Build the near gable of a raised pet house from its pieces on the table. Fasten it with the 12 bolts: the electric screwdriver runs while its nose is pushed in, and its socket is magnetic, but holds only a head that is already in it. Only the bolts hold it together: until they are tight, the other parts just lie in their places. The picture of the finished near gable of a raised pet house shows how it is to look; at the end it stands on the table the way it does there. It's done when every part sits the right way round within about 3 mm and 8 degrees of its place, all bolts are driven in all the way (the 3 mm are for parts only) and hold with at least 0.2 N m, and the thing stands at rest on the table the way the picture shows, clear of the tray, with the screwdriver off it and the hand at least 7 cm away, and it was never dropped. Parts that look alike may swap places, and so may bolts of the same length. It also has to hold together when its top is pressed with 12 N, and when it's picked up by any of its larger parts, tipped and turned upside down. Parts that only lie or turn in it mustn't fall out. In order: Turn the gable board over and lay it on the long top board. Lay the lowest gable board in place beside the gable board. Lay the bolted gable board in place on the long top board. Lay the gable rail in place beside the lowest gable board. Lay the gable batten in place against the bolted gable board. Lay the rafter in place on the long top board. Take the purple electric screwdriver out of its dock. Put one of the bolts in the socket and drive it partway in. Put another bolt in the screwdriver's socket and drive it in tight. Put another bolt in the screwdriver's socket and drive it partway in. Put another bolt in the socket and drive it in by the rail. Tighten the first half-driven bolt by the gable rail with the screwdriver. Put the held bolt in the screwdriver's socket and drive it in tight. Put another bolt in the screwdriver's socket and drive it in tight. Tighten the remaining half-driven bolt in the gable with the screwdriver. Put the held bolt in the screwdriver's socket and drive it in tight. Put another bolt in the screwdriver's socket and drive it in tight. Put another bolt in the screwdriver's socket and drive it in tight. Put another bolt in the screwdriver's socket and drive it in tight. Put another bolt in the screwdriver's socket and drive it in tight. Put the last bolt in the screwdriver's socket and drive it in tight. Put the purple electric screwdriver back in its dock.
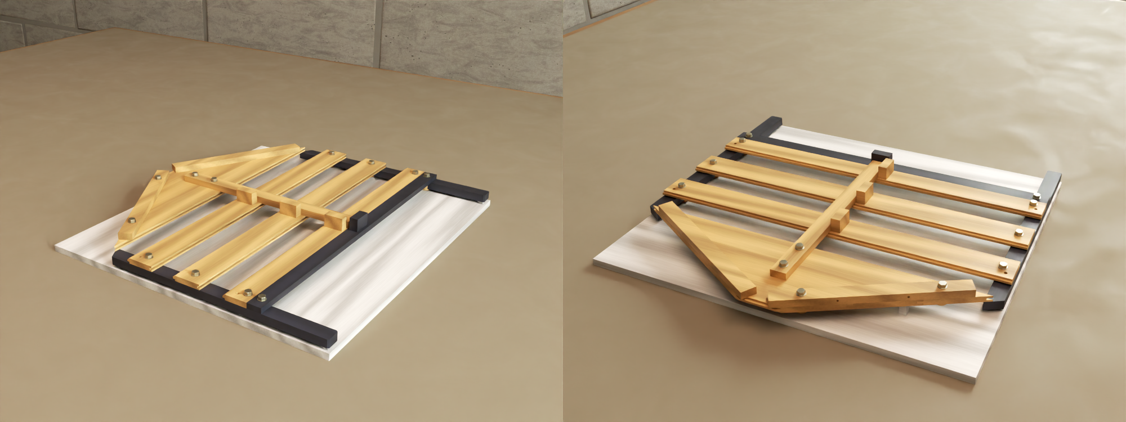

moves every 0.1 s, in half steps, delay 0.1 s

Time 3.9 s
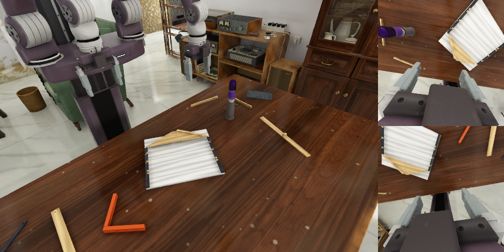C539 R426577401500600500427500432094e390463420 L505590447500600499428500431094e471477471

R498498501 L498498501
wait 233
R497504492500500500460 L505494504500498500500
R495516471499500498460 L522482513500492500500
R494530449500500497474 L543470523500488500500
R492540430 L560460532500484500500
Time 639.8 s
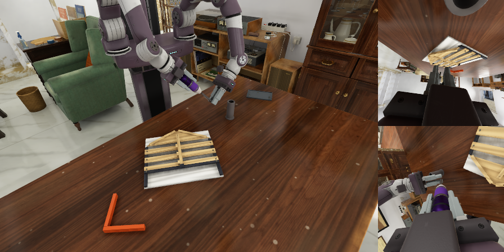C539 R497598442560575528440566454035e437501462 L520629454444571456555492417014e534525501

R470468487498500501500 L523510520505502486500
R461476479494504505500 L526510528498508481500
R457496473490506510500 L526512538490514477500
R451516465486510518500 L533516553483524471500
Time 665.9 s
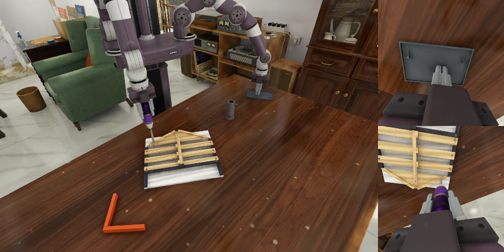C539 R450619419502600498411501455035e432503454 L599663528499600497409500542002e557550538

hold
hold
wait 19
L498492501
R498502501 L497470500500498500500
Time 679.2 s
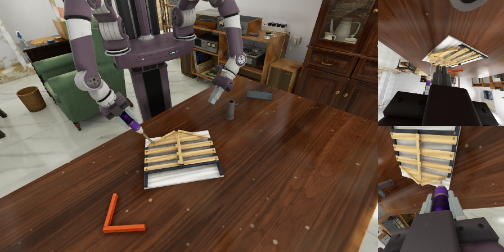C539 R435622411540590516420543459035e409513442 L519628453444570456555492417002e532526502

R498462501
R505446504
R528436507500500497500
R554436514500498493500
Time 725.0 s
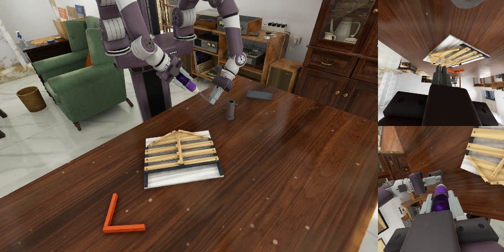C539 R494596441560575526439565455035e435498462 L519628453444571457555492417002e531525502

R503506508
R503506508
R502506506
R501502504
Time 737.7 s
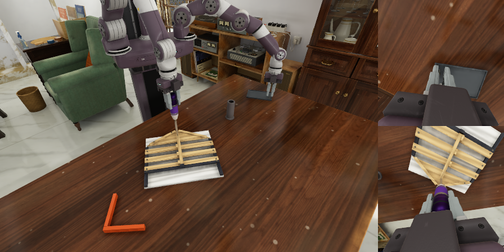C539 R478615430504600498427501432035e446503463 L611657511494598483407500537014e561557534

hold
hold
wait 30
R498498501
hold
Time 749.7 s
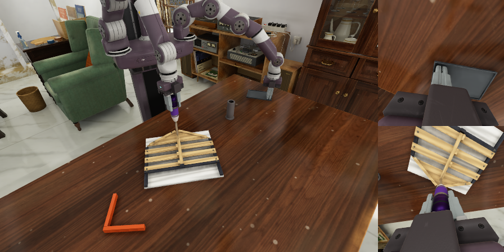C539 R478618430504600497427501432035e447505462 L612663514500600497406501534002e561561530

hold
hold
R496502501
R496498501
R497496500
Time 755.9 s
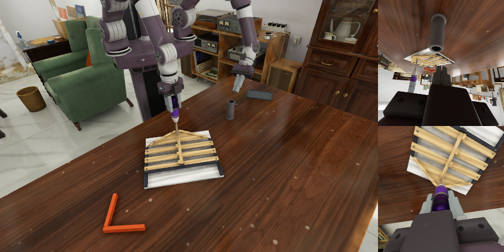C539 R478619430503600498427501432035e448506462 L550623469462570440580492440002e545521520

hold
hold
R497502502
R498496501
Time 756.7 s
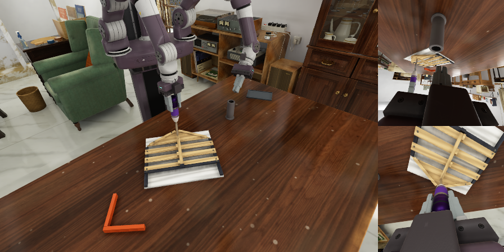C539 R478618430503600498427500432035e448505462 L550624468462570440580492440002e545521520

hold
hold
hold
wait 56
R494496499503500498500 L485500494500504500500
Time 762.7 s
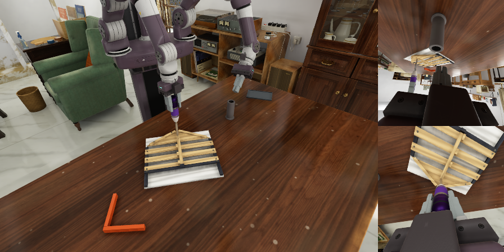C539 R478618430503600497427500432035e448505462 L550624469462570440580492440002e545521520

R488496491507500492500 L463502478500512500500
R481496485512500489500 L439506463500520500500
R474496479514500485500 L418508455499526498500
R469498473515502484500 L408510455499528498500
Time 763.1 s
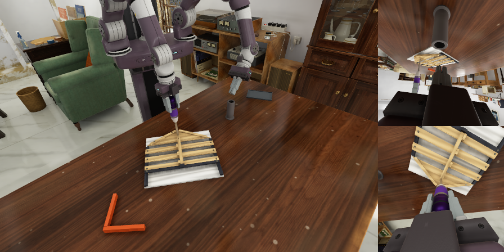C539 R476618427510599505427511432035e443506457 L541625463456571445573492432002e540523512

R466500468515502484500 L402512457500530500500
R463506468517500482500 L415512464498526501500
R463508468517500479500 L437508477498518501500
R468506471515502481500 L462504489498512501500
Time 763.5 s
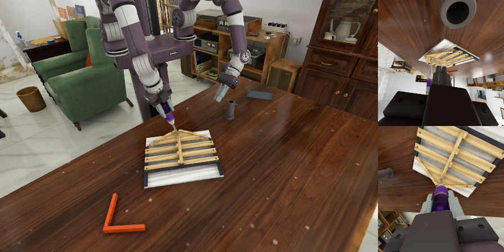C539 R470620421525595520430532436035e434512447 L523628454446571454558492419002e533525503

R476502478509502486500 L478500497
R483496488504500492500 L490500500500502500500
R490486497 L495500504500502500500
R497470500
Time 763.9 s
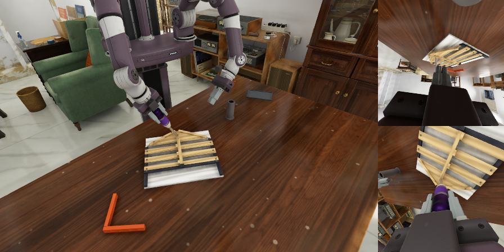C539 R465620417534590526434543439035e429514444 L518629453444570456555492417002e532525501

R501450502
R513434510500504497500 L498498501
R530426523500508490500
R545430536502510486500
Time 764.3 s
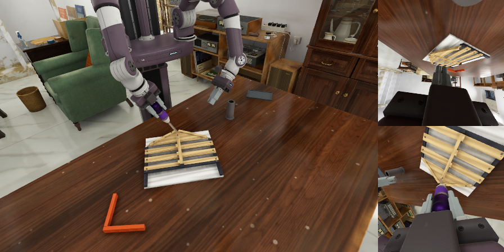C539 R467610418536590525433543440035e428506450 L518629453444570457554492416002e532526501

R553446543504510485500
R555460549505510484500
R553464550507510482500
R549462551508510481500
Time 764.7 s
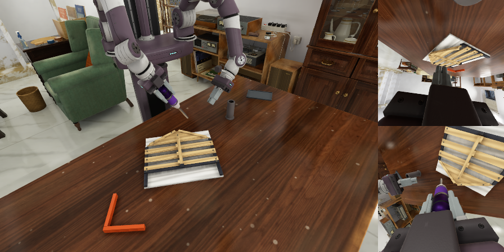C539 R478599427548585523434552446035e430499457 L518629453444570457554492416002e532526501

R546460553511508482500
R537464545511506484500
R525474533507502490500
R513486520505502494500
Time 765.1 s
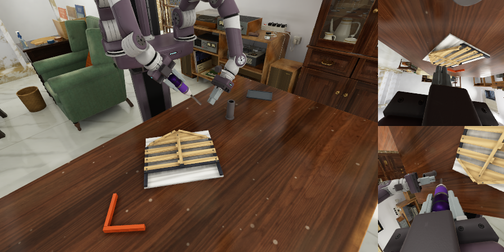C539 R488592436558577525437562453035e431496462 L518629453444570456554492416002e532526501

R507490512504502495500
R503492508
R501494504
R500496503502500499500
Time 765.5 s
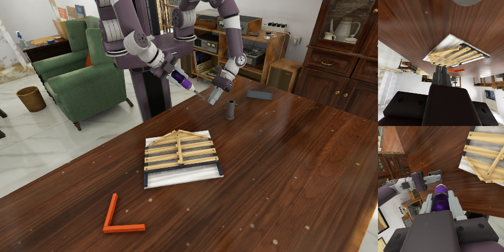C539 R489591438560575526438565455035e431495463 L518629453444570457554492416002e532526501

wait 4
R498496501
hold
hold
hold
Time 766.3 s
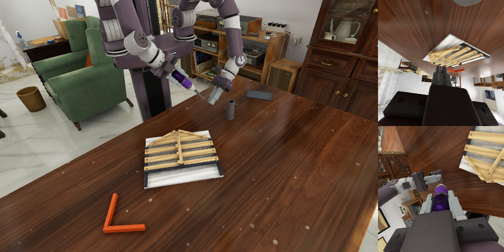C539 R490591438561575526439565456035e431495463 L518629453444570456554492416002e532526501

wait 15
R501500504
R508512507
R514520509
R512518509
R506512505
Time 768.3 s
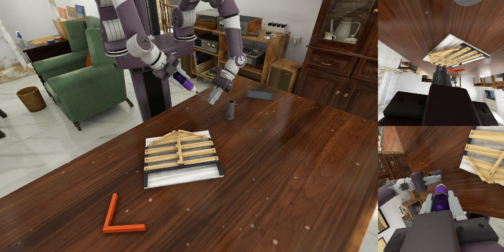C539 R492594439561575526439565455035e433498462 L518629453444570456554492416002e532526501

R501506504 L500496503
R501502504
R501500504 L498498501
R501502504
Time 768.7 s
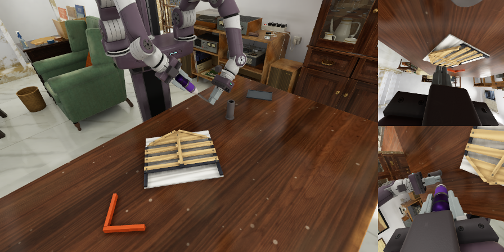C539 R493596440561575526439565455035e434499462 L518629453444571457554492416002e532525501

R502500506
R502498506
R504496505
R504496505
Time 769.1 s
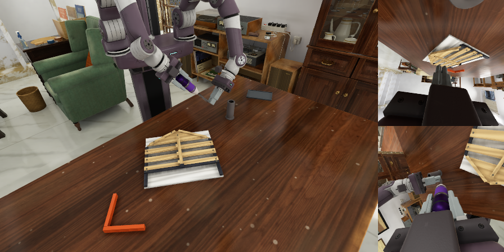C539 R493596440560575526438565455035e434498462 L519629453444571457554492416002e532526501

R502496506 L496494501
R503498508
R503502508
R505504506
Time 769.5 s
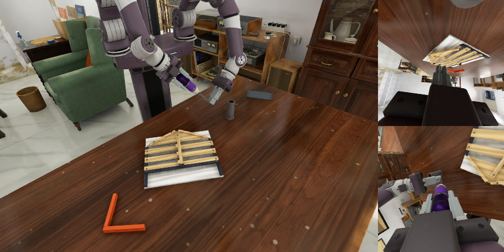C539 R494596441561575526438565455035e435498462 L519629453444571457554492416002e532525501

R505506506
R502506506
R501504504500500497500
R498500504
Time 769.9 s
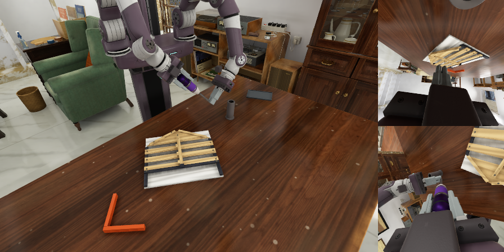C539 R495597441561575526439565455035e435499462 L519629453444571457554492416002e532525501

R496496501
R494494499
hold
hold
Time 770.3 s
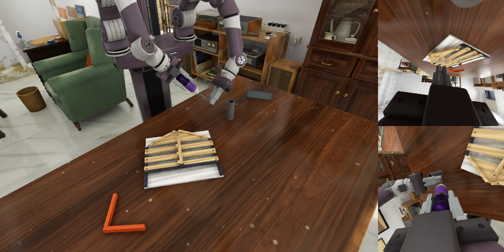C539 R494596441561575526439565455035e434499462 L518628453444570457554492416002e532525501

hold
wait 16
L497500500500500500514
L497500500500500500512
R500496503 L498498501
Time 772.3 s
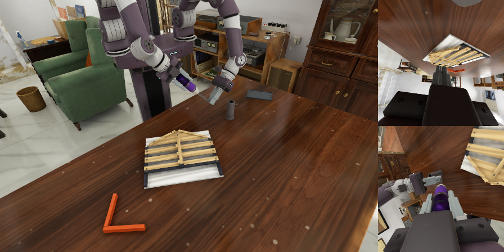C539 R494596441561575526439565455035e434498462 L518629453444571457554492416002e532526501

hold
hold
hold
hold
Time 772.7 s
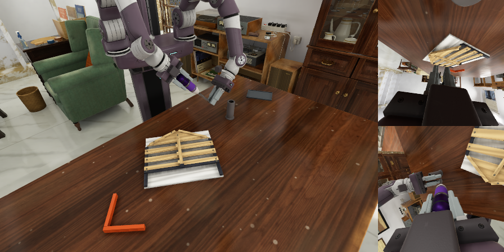C539 R494596441561575526439565455035e435499462 L518629453444570457554492416014e532525501

hold
R490488497 L505502506502500496500
R478472494 L517506512506498491500
R472472489497500502500 L529506515506496485500
R475486487492500509500 L539504515505496481500
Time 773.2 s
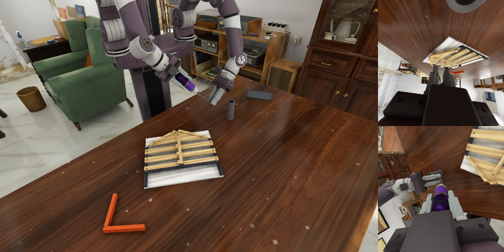C539 R491593440561575526439565455035e432496463 L521630454447574458555492417014e532524502

R481506482488500514500 L556502518509496476500
R484522479485500519500 L578502524514494469500
R486530478483500523500 L593500533518494464500
R486530478481498525500 L598498543519496463500
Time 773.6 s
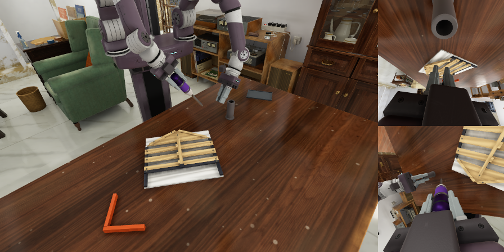C539 R487596435550584518431552449035e433495464 L535630459464586462556487418014e533519505

R486528478481496525500 L599496551525498463500
R484526479482496526500 L596492553529498465500
R483526478483496528500 L591492557531500469500
R483526475486494528500 L587494565533502475500
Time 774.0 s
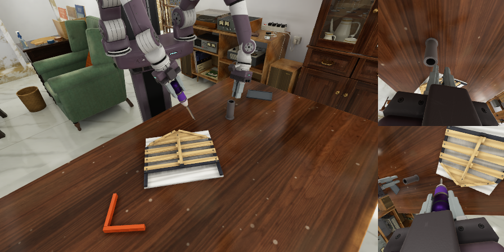C539 R484603431532594508424530442035e438497464 L556629469488597478553488416014e537514507

R483530475486492528500 L574494562530502480500
R480528477486492528500 L554494547525502486500
R482520483490492523500 L531496531517502492500
R487510490494496515500 L516498518509502496500
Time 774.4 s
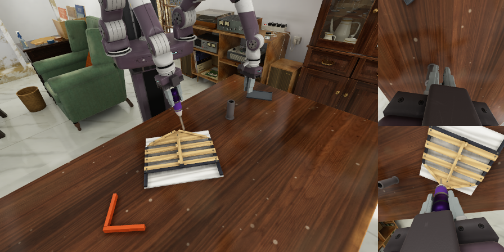C539 R481609425511599500424508436035e444501462 L570629479499600496551497414014e540515508

R492508493494498509500 L506498511505500496500
R495504496496498505500
R496500498498498504500 L500498503502500499500
hold
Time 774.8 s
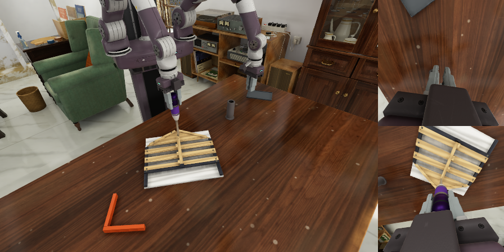C539 R479612424504600497425501434035e446503461 L572629481500600499551499414014e540515508

R497496500
hold
hold
hold
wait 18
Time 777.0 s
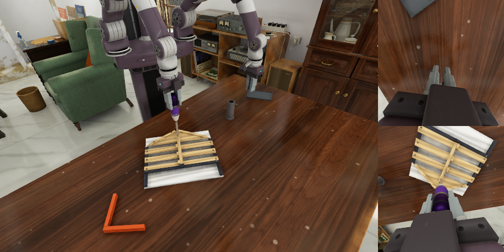C539 R479612424503600497425501434035e446503461 L572629481501600499551499414014e540515508

hold
R496500501
R494504502
R494506502
R497506502
R497504502
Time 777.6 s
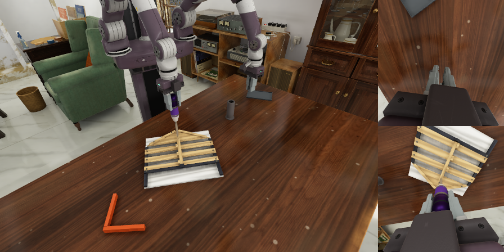C539 R479613424503600497425501434035e446504461 L572629481501600499551499414014e540515508

R497502502
hold
R498498501
R498498501
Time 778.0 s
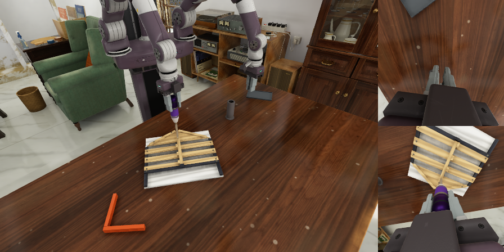C539 R479614424503600497425501434035e446504461 L572629481501600499551499414014e540515508

hold
R498498501
hold
hold
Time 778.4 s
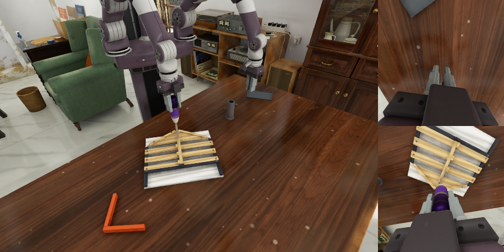C539 R479615424503600497425501434035e446505460 L572629481501600499551499414014e540515508

R498498501
hold
R496498501
hold
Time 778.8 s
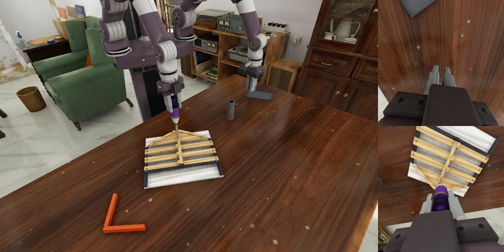C539 R479615424503600497425501434035e446505460 L572629481501600499551499414014e540515508

hold
R498498501
R498500501
R498502501
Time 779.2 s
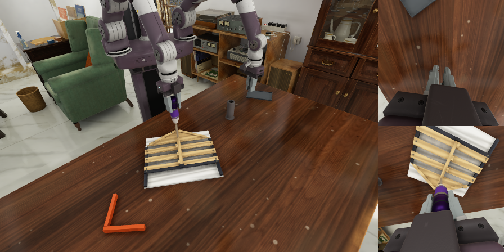C539 R479615424503600497425501434035e447505460 L572629481501600499551499414014e540515508

R498502501
R498500501
R498500501
hold
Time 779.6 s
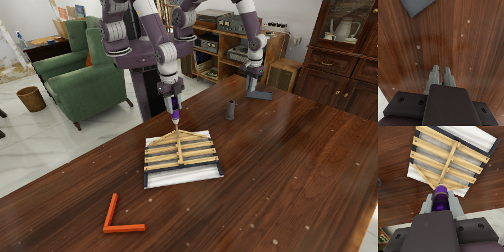C539 R479616424503600497425501434035e447506460 L572629481501600499551499414014e540515508

R497498502
R497498502
hold
R498500501
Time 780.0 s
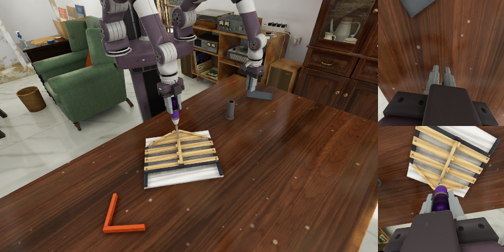C539 R479617424503600497425500434035e447506460 L572629481501600499551499414014e540515508

hold
R498496501
hold
hold
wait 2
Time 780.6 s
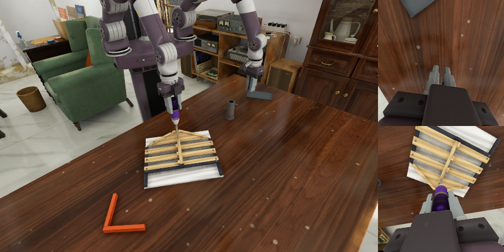C539 R479617424503600497425500434035e447506460 L572629481501600499551499414014e540515508

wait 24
R497500502
R497502502
R497506502
R497508502
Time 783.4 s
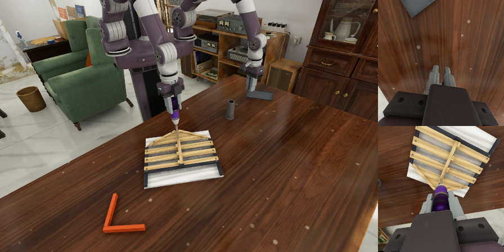C539 R479617424503600497425500434035e447506460 L572629481501600499551499414014e540515508

hold
hold
hold
hold
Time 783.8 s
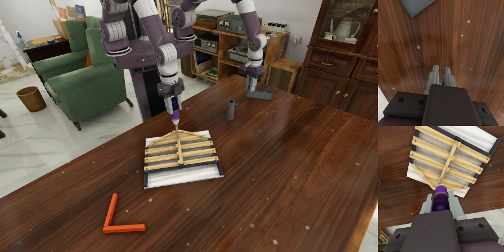C539 R479617424503600497425500434035e447506460 L572629481501600499551499414014e540515508

R498504504
R495504504
hold
hold
